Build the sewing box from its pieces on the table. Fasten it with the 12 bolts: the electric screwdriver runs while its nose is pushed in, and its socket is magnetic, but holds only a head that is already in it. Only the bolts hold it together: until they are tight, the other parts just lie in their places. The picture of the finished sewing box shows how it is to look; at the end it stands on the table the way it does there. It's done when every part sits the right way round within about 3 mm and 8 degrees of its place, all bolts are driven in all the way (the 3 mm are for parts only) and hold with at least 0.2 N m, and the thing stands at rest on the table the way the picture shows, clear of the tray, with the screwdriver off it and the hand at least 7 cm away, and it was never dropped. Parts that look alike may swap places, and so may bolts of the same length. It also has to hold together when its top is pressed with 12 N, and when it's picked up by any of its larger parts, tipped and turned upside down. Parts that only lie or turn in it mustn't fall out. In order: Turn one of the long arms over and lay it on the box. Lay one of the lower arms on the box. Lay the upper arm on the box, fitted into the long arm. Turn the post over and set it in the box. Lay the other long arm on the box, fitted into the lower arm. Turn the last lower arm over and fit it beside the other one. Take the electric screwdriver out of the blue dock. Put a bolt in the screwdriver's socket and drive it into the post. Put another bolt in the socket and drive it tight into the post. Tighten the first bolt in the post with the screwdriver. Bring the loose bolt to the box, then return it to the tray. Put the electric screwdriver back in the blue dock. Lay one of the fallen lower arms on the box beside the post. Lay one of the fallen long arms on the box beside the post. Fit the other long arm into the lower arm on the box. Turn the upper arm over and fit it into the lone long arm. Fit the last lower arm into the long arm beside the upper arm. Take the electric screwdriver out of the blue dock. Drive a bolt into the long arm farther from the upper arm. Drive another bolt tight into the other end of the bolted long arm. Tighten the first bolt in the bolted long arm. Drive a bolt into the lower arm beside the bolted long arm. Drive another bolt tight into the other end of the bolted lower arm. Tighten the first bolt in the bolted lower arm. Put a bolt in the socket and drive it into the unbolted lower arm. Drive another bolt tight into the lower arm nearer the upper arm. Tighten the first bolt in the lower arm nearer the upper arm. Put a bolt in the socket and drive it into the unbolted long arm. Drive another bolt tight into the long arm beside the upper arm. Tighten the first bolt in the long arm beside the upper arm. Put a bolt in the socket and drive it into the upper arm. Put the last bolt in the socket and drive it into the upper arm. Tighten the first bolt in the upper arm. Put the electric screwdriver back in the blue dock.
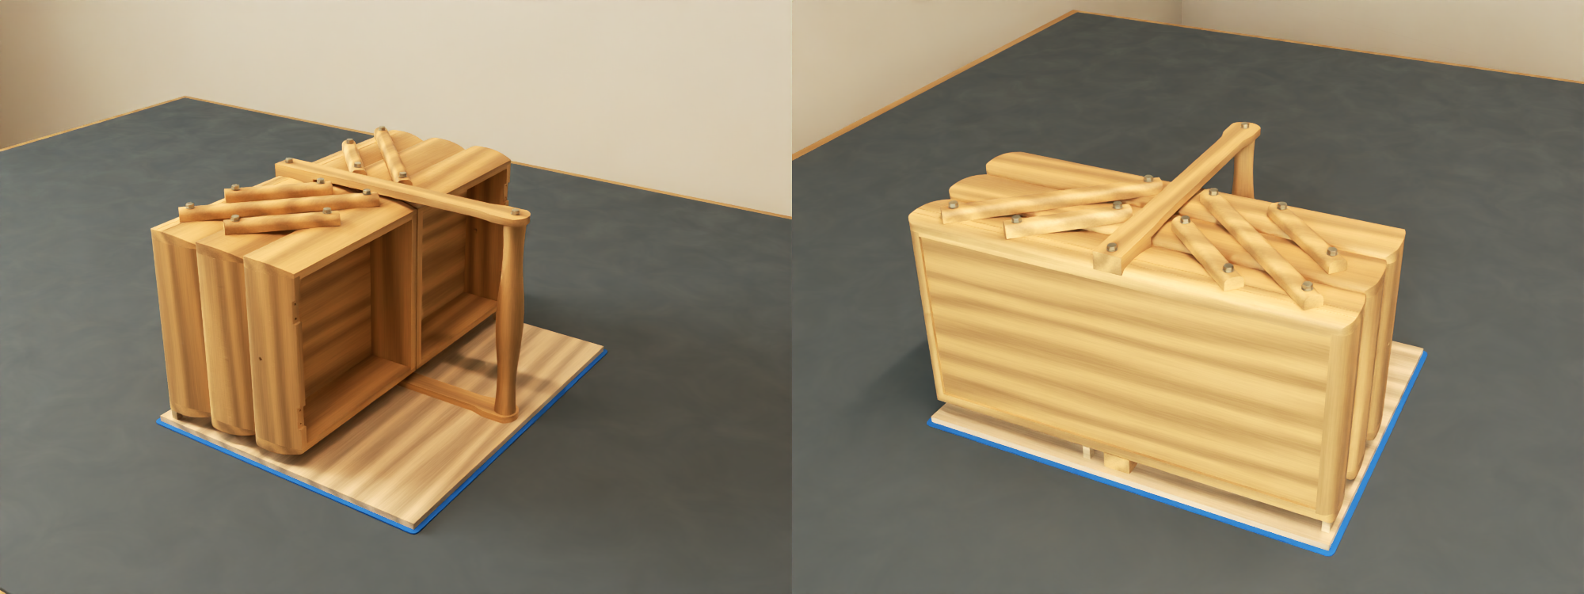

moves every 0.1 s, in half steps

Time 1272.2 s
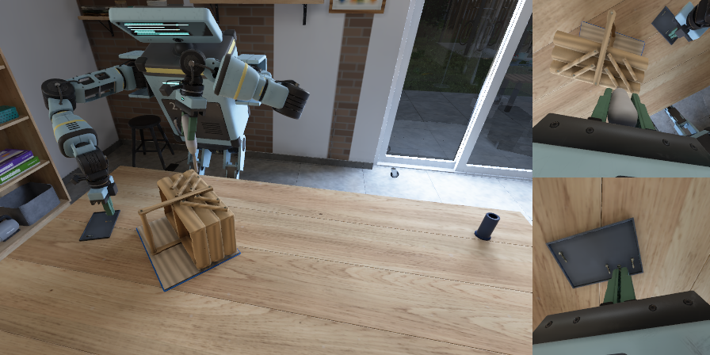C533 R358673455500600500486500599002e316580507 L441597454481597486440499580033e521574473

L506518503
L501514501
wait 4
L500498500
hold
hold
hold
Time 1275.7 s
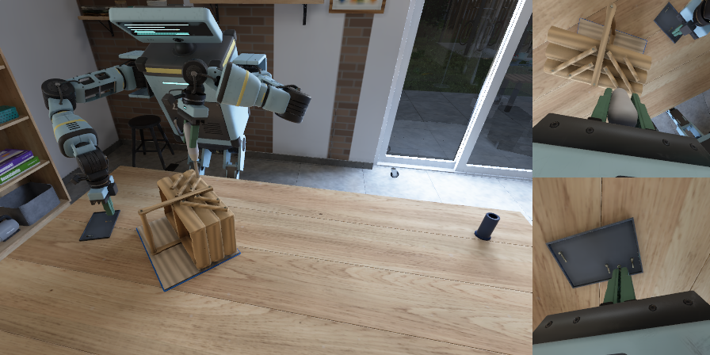C533 R358673455500600500486500599002e316580507 L441602454481597486440500580033e522577473

L500508500
hold
hold
hold
hold
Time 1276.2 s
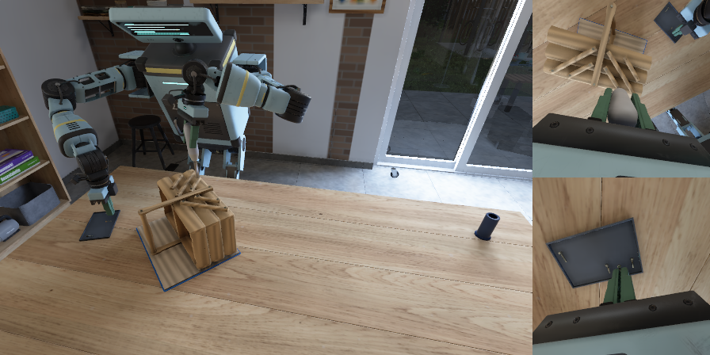C533 R358673455500600500486500599002e316580507 L441602454481597486440500580033e522577473

L500508500
hold
hold
L500508500
hold
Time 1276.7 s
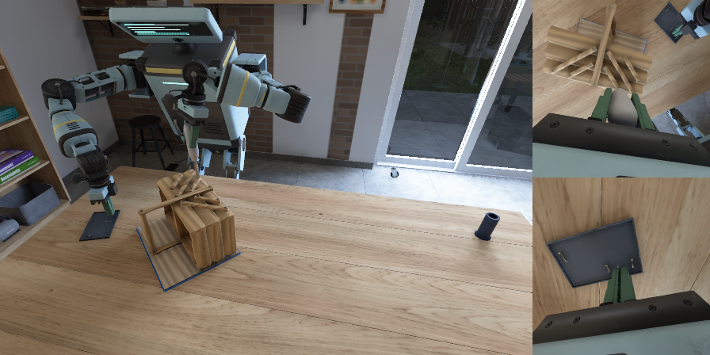C533 R358673455500600500486500599002e316580507 L441603454481597486439500579033e522577473

hold
L500508500
hold
L500508500
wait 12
L500504500
L500496500
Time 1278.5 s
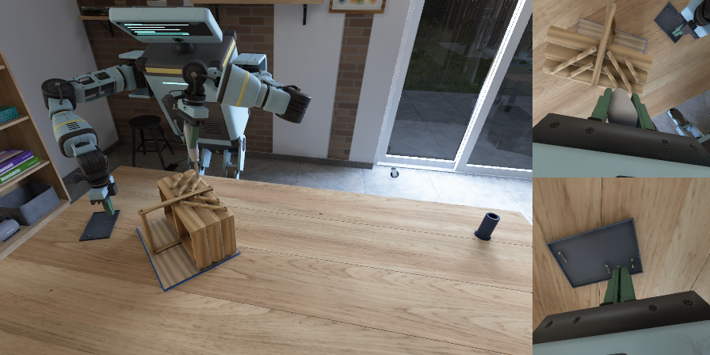C533 R358673455500600500486500599002e316580507 L441603454481597486440500580033e522577473

L500490500
L500488500
L500484500
L501488501
L501494501
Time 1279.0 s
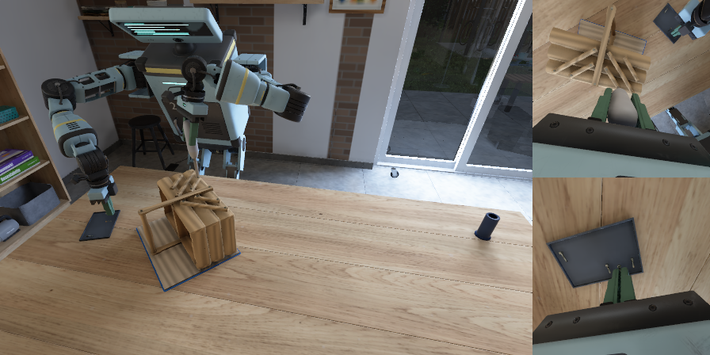C533 R358673455500600500486500599002e316580507 L441600454481597486440499580033e522576473

hold
hold
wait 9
R500498500 L500496500
R500494500500502500500 L500490500
R500490500500506500500 L497480500
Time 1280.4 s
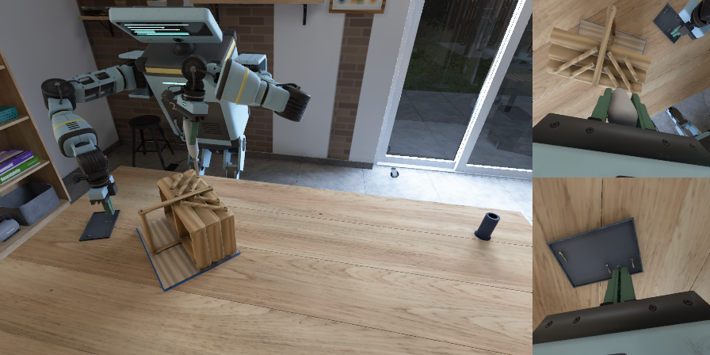C533 R358672455500600500487500599002e315579507 L441599454481597486440499580033e522575473

R500486500500512500500 L496470501
R501486501500520500500 L487466501
R501488501500528500500 L468470498
R500490500500534500500 L446478496e449478482
R501492499499536499500 L428484497
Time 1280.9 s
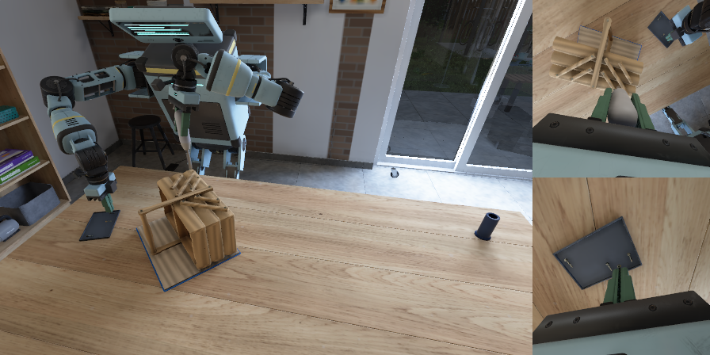C533 R358669455500600499508501600002e315578507 L434592453481597487440499580033e514571470

R501492501500536500500 L417490497
R501490499500538500500 L412490495
R503494500501538499500 L412494495
R503494500500536500500 L415492496
R500492500500536500500 L415490496e422480500
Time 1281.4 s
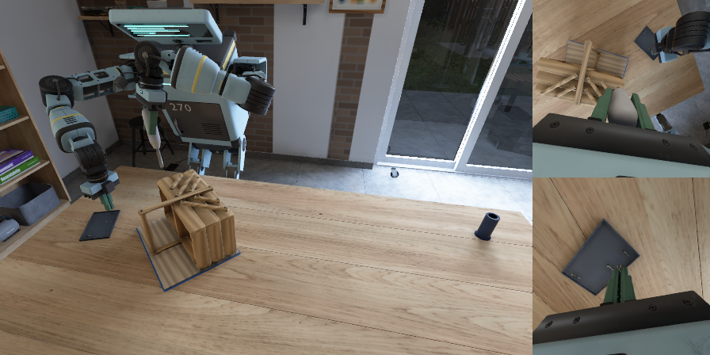C533 R359667455500600500542500591002e314577507 L411590451481597487440499580033e492567466

R501492501500536500500e501488499 L414490494
R501492501500536500500 L418490496
R503492500500536500500 L429494496
R501492499500536500500 L448500498
R501492499500536500500 L470504498
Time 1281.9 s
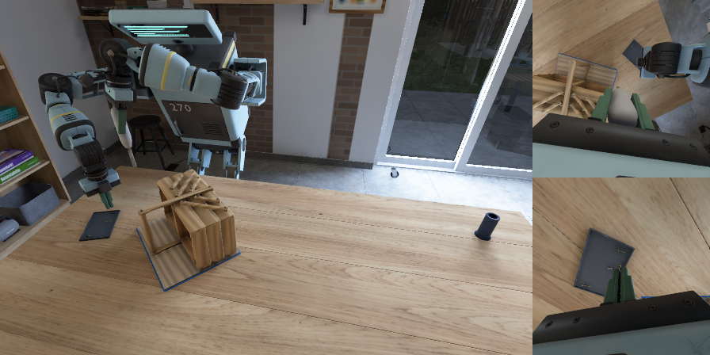C533 R359665455500600500571500571002e315575507 L391589450481597487440499580033e472563467

R503492500500536500500 L487502498
R503492500500536500500 L497500500
R503492500500536500500
R503492500500536500500
R503492500500536500500
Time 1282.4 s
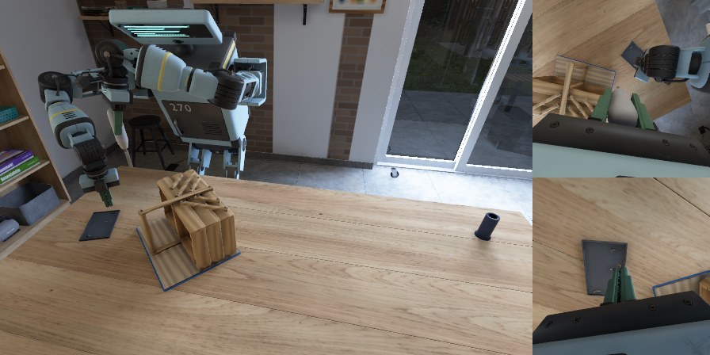C533 R359663455500600500591500542002e315573507 L389589450481597486440499580033e471563468

R501492501500536500500e504488499
R501492501500536500500
R501492499500536500500
R501496501500536500500
R501492499500538500500
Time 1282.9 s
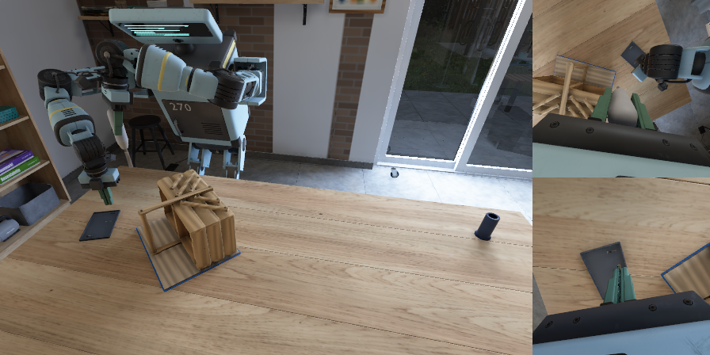C533 R360661455500600499600500508002e315571507 L389589450481597486440499580033e471563468

R501492499500538500500
R503492500500536500500
R501492501501534501500 L500498500
R501492501501536501500
R503492500500536500500
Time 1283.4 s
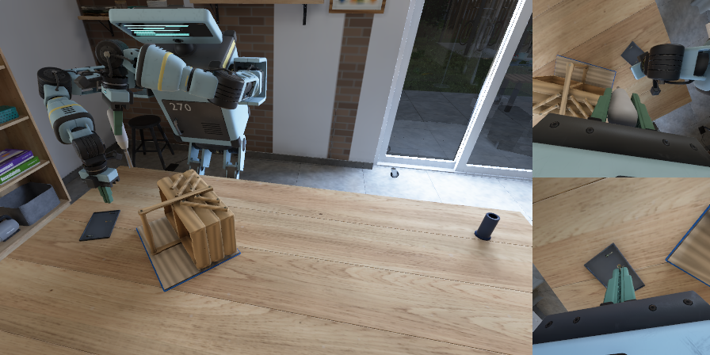C533 R360658455500600500596500473002e315570507 L389589450481597486440499580033e471563468

R503492500500536500500
R503492500501536499500e504488499
R504490501507532496500
R507486502511530492500
R510486504516526488500
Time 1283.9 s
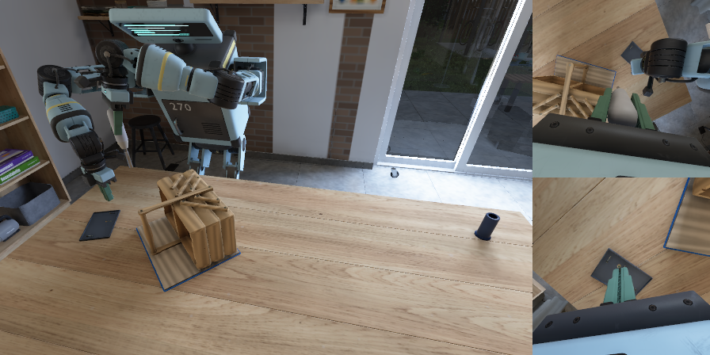C533 R362656455503600504583500444002e316568507 L389589450481597486440499580033e471563468

R510484504519524485500
R513482504522524482500
R514480503522524479500
R514480503519522479500
R514482503519522479500
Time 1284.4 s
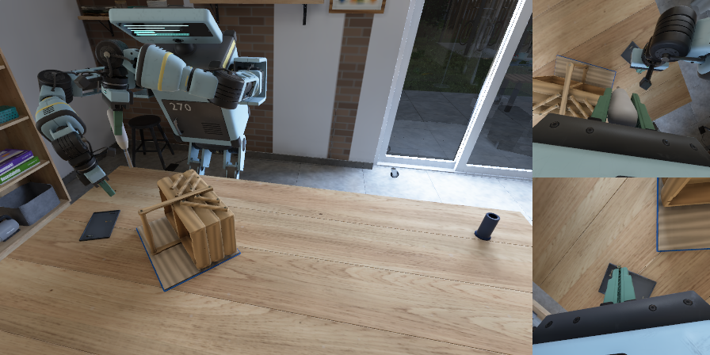C533 R365651456522595520568499427002e315572507 L389589450481597486440499580033e471563468

R517482503519522476500
R520480500516522476500
R520482500516522476500
R520482500516522476500
R520484500515524475500
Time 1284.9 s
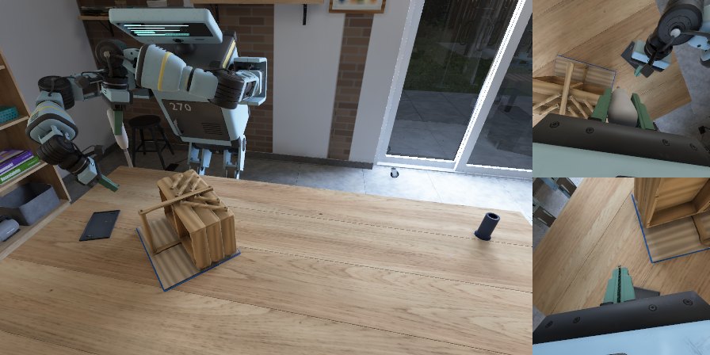C533 R370646457547583528551500414002e313577508 L389589450481597486440499580033e471563468

R521482499513524473500
R523484498510522473500
R523484498510522473500
R523486498509524472500
R524486496508524470500
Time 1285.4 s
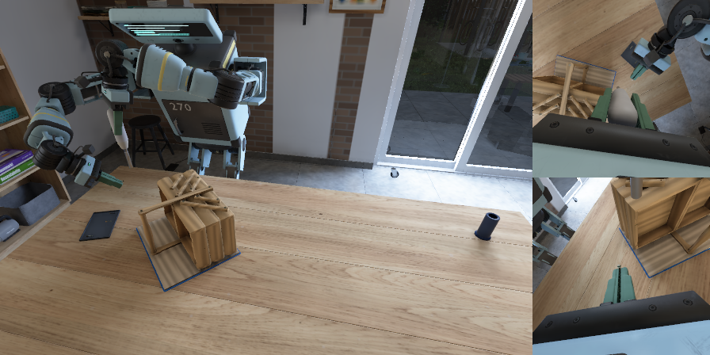C533 R376641456572565523531500405002e309584512 L389589450481597486440499580033e471563468

R523486495506522472500
R521486493506522472500
R523486495505522470500
R523486495502524470500
R521486493501524472500
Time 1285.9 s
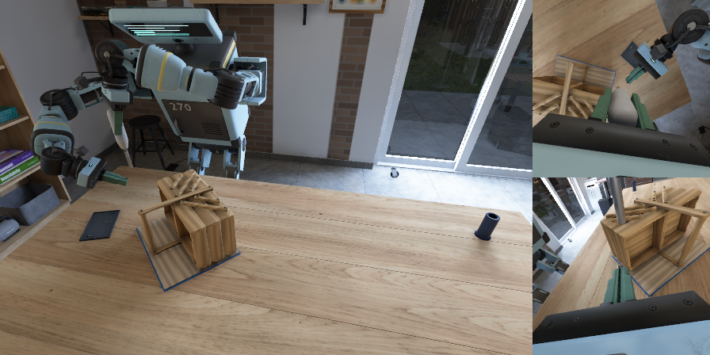C533 R383637455590542509510500400002e304592518 L389589450481597486440499580033e471563468

R520486492501522472500
R519486493499522470500
R520486492499524470500
R519486490496524470500
R519486490495520474500
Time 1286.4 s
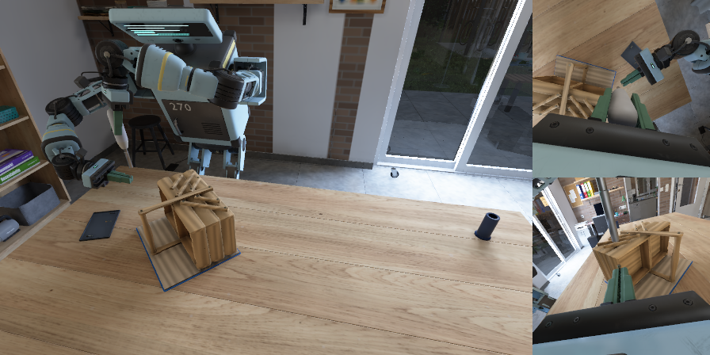C533 R388633453598516488488500401002e301603525 L389589450481597486440499580033e471563468

R519488493496516479500
R519490493496512484500
R514492495499508490500
R511494497
R507498499
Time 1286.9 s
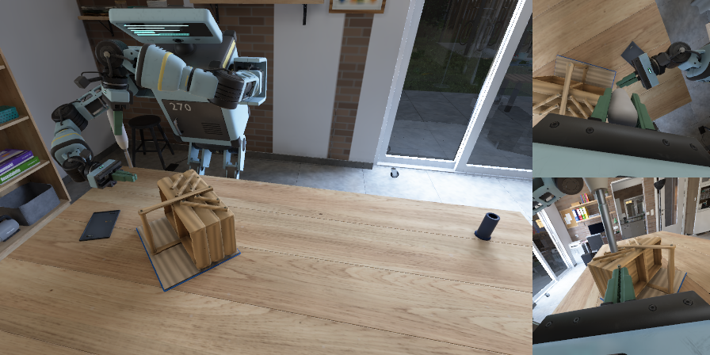C533 R393631451598503478478500402002e302609528 L389589450481597486440499580033e471563468

hold
R500500500
hold
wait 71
L503506500
L504516499
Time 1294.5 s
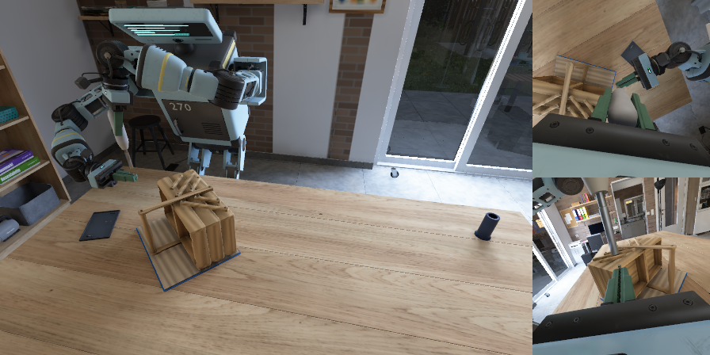C533 R393631451598503478478500402002e302609528 L389590450481597486440499580033e471563468

L503520497
L501518499
L501516501
R500498500 L501516501
L500512500
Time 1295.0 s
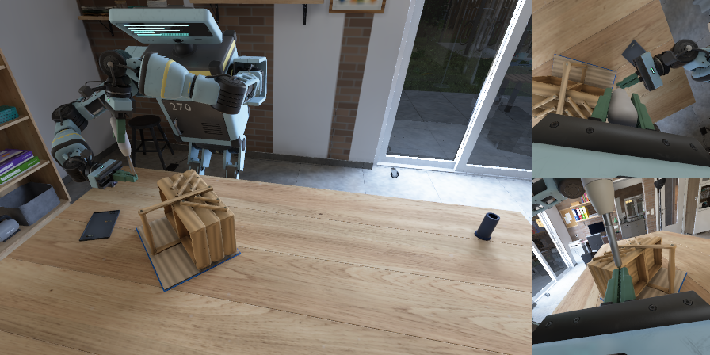C533 R393631451598504478478500402002e302609528 L390595449481597486440499580033e472567467

L500510500
R500494500499500499500 L500512500
L500512500
L500512500
L503512500
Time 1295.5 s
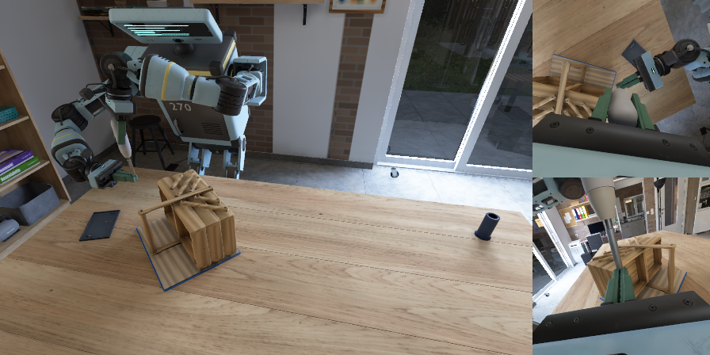C533 R393631451598504478478500402002e302609528 L389597449481597486440499580033e473568467

hold
L501512499
hold
hold
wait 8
L500504500
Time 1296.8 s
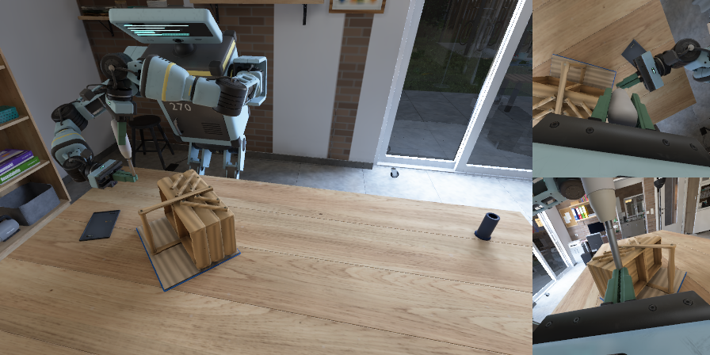C533 R393631451598504478478500402002e302609528 L390597449480597487440499580033e473568467

L500496500
L501488499
L501482499500500500500
R499502501500500503500e494492497 L500478500
R499506501501502507500 L497472503e497480503
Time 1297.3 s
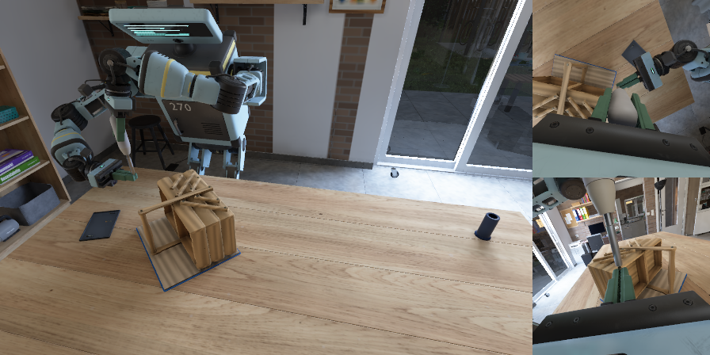C533 R393630451598504478478499402002e302608527 L390593449481597487440499580033e472566467

R499504501503502509500 L497474503
R499502501503500509500 L497476503499500501500
R497500500501500507500 L499484501
hold
hold
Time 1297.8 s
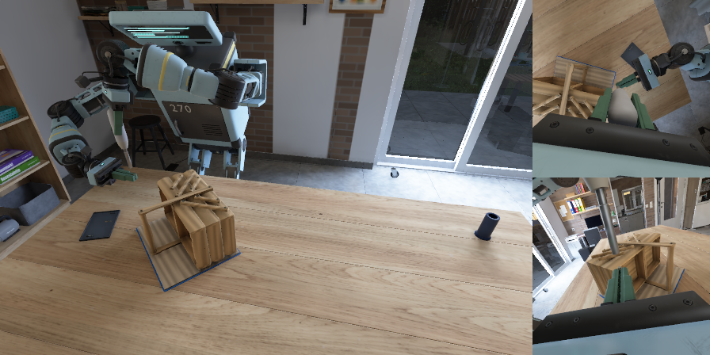C533 R393631451597510478478499403002e300606527 L389589449480597486440499580033e471563467

L500498500
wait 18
L500500500
L503510500
L504522501
L504522501
